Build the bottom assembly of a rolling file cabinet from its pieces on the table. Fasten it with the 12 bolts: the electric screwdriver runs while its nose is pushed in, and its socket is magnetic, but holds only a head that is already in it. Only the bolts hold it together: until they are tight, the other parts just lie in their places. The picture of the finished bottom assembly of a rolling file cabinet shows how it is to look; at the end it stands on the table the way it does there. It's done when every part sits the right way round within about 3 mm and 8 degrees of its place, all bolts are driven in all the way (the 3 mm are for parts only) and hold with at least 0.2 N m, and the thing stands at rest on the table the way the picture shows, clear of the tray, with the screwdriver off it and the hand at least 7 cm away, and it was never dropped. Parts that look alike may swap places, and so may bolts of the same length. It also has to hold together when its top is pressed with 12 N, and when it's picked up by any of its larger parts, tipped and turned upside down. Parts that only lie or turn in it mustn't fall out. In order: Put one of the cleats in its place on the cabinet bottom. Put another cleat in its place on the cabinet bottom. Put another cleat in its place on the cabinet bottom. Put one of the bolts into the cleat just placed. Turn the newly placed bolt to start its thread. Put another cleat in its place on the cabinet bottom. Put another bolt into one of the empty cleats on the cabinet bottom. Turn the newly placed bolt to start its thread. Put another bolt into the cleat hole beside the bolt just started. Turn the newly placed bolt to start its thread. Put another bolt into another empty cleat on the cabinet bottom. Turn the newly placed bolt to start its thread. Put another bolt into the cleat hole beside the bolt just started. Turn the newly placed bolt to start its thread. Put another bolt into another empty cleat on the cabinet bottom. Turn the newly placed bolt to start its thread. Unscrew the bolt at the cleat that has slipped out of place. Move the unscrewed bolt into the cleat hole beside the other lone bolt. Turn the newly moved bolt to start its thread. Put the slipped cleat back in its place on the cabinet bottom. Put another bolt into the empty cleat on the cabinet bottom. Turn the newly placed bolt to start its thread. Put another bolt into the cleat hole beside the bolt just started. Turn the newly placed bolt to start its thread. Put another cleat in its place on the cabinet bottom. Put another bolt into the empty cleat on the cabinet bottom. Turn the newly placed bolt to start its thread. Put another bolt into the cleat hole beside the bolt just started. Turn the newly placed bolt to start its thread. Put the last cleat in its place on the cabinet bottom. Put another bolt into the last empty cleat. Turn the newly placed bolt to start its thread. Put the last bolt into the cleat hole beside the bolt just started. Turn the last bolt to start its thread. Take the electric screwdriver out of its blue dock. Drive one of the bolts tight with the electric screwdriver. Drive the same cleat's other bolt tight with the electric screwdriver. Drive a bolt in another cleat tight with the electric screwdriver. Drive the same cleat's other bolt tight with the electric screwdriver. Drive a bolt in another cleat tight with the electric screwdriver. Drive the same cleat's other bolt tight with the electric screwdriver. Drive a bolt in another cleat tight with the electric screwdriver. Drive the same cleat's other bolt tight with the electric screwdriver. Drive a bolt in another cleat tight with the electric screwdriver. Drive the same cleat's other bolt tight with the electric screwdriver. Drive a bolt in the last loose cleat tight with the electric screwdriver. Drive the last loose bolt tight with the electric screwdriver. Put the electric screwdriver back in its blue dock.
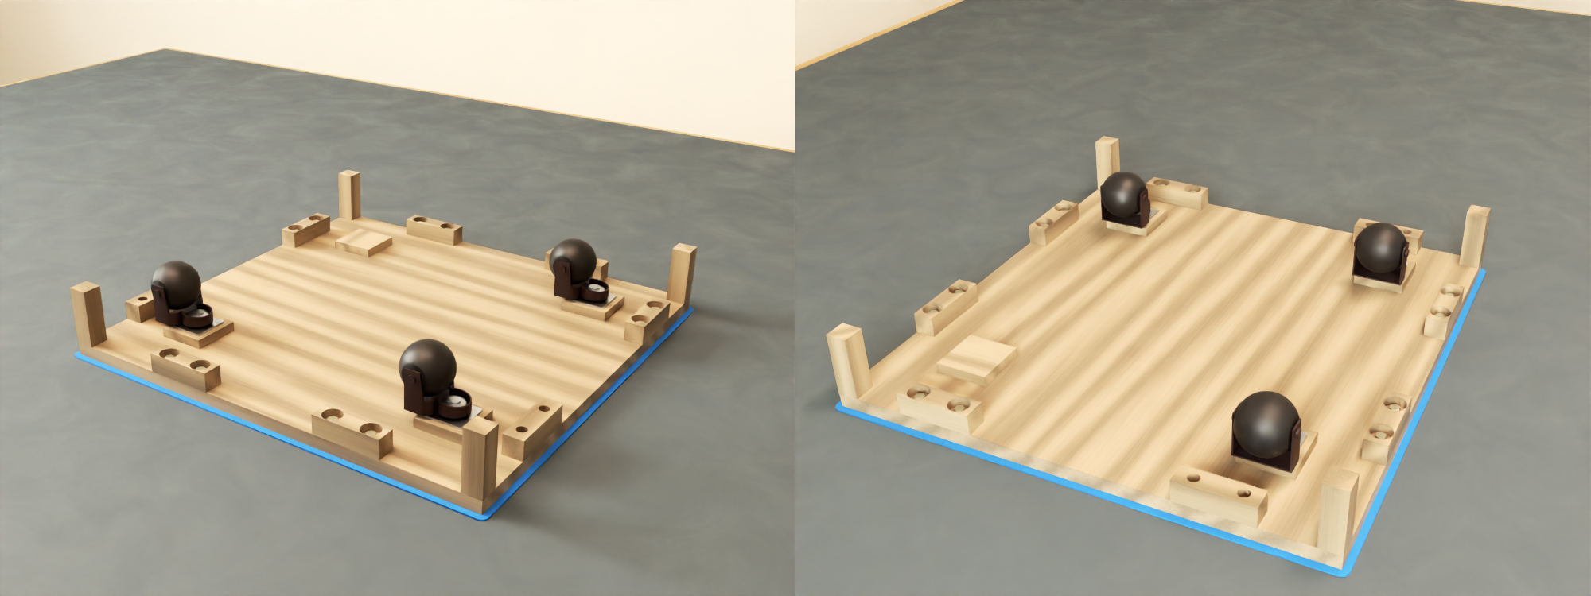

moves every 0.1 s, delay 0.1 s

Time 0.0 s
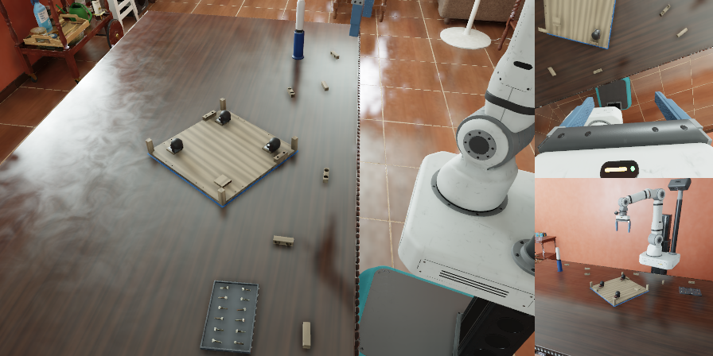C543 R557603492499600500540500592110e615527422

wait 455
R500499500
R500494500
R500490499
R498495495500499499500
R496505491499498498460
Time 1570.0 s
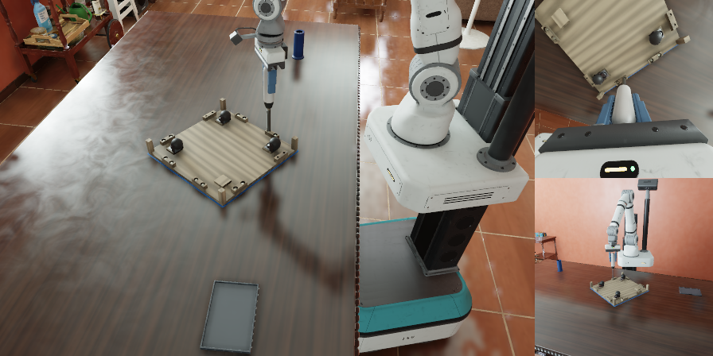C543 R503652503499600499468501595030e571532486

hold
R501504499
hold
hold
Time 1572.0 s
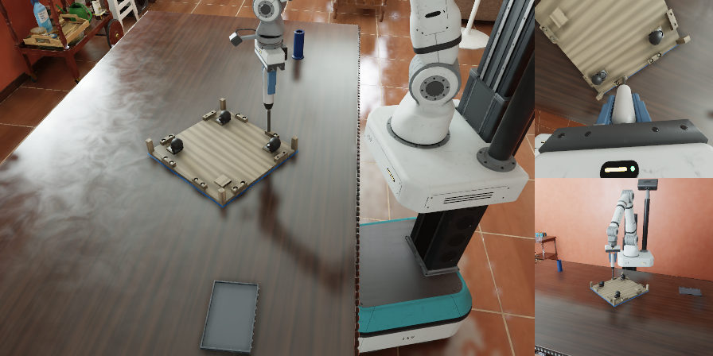C543 R503653503500600499468501595030e570532486

hold
hold
hold
hold
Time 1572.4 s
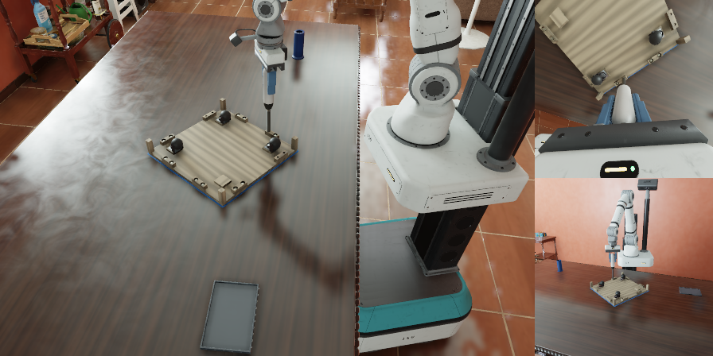C543 R503653503500600499468501595030e570532486

R500504500
hold
R500504500
hold
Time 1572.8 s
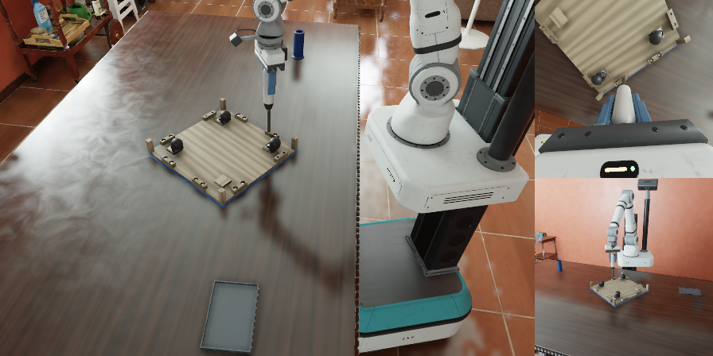C543 R503653503500600499468501595030e570532486

hold
hold
R500504500
hold
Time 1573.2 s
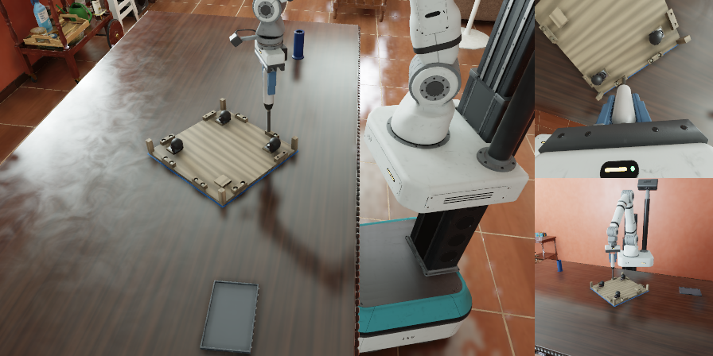C543 R503653503500600499468501595030e570532486

hold
hold
R500504500
hold
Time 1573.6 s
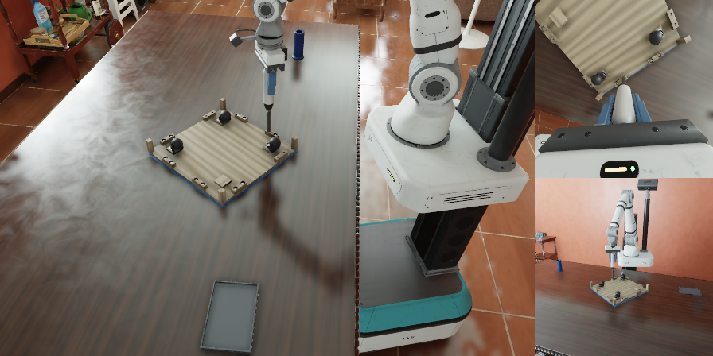C543 R503653503500600499468501595030e570532486

hold
hold
hold
hold
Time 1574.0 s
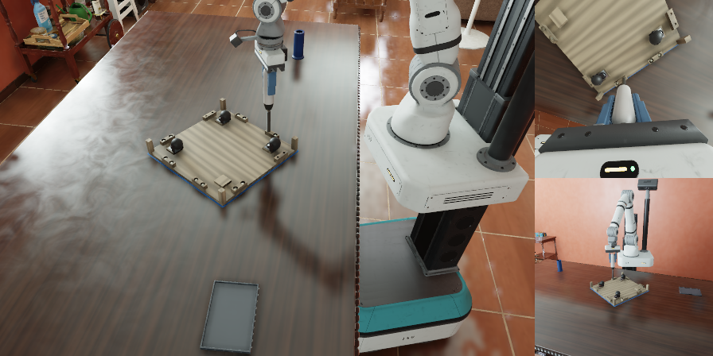C543 R503654503500600499468501595030e570532486

hold
hold
hold
R500504500
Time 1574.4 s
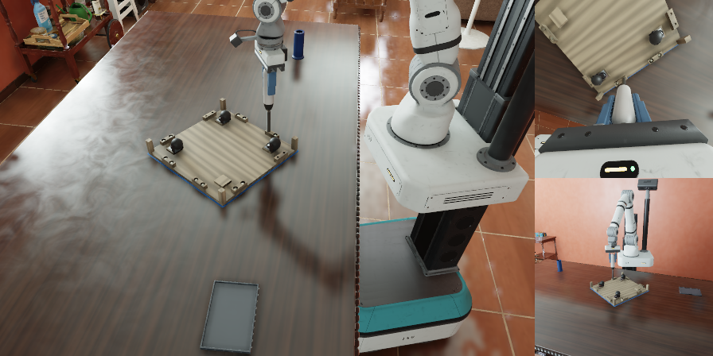C543 R503654503500600499468501595030e570532486

hold
hold
hold
R500504500
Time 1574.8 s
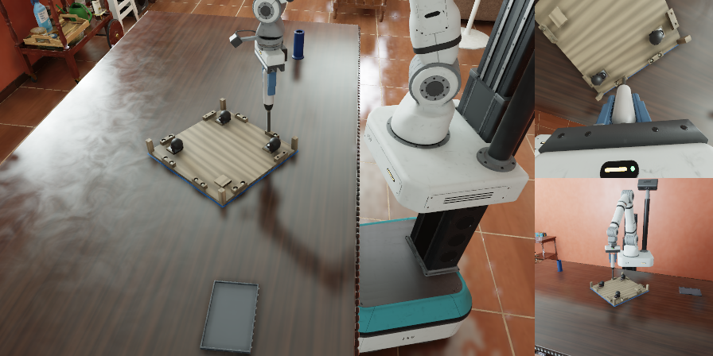C543 R503654503500600499468501595030e570532486

hold
hold
hold
R500504500
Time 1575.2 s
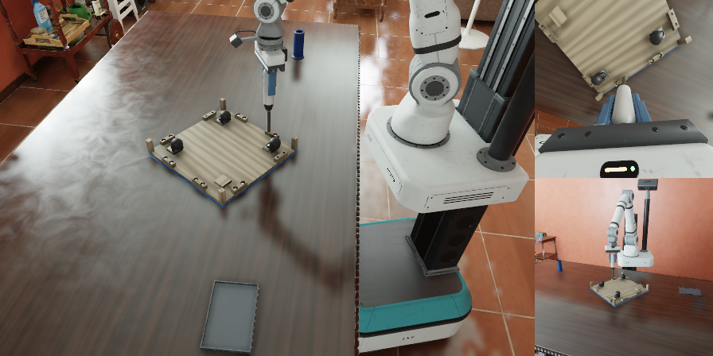C543 R503654503500600499467501595030e570532486

hold
hold
hold
hold
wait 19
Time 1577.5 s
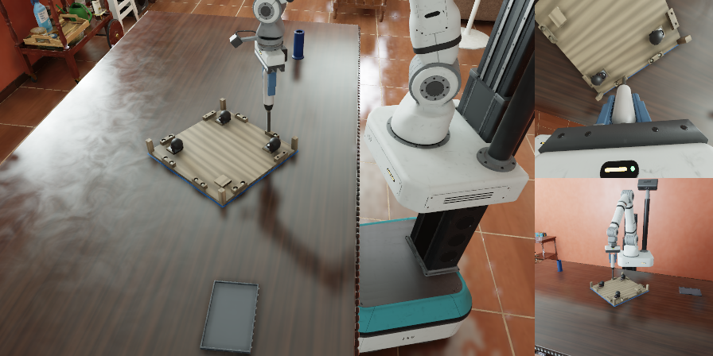C543 R503654503500600499468501595030e570532486

hold
hold
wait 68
R500500500
R501494500
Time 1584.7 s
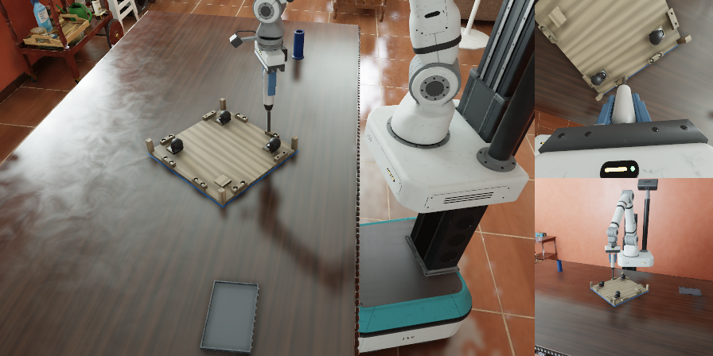C543 R503654503500600499468501595030e570532486

R501488500
R501483500
R501483509500503500500
R503487521500507500500
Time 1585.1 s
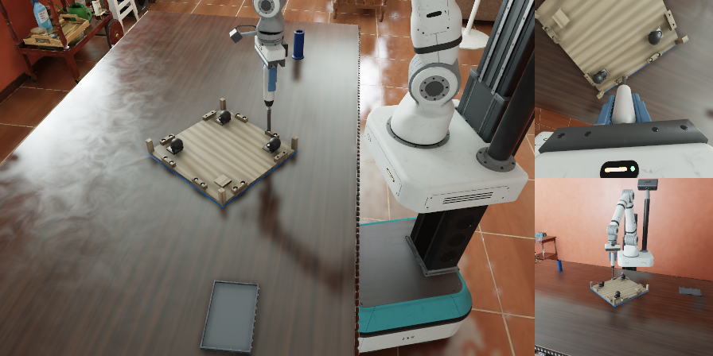C543 R503649503500600499468501595030e573531485

R506490533500510500500
R508490540500513500500
R510490546500515500500
R511491551501516500500
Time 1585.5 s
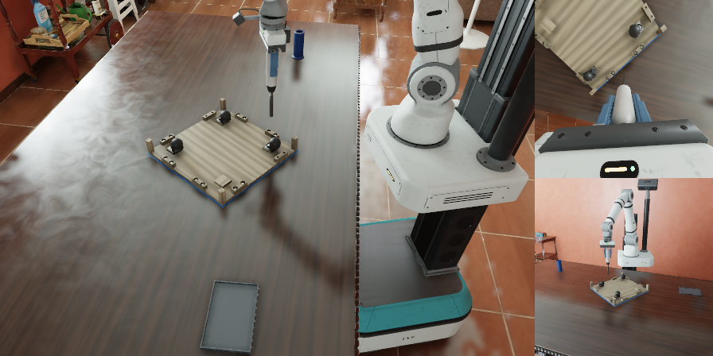C543 R506644518500600499485501599030e576531490

R512491553501517500500
R513490553500517500500
R513490553500517500500
R513489553501517499500
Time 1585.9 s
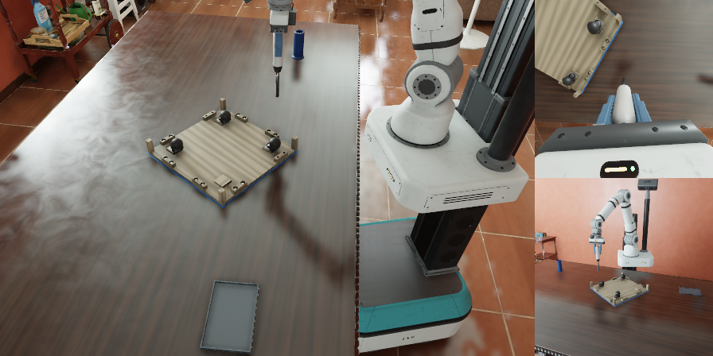C543 R511640541499600499509502600030e576532497

R513490553501517499500
R513490553501517500500
R512490552501517500500
R511490552501517500500
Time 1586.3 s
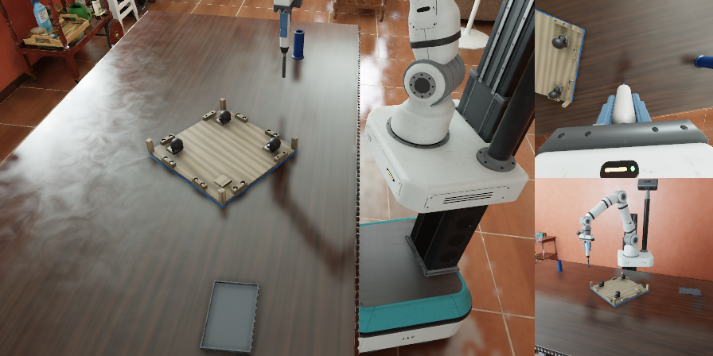C543 R517636563499600499534501594030e575535506

R510491552500517500500
R511490553500517500500
R512489554501517500500
R513489554501517500500
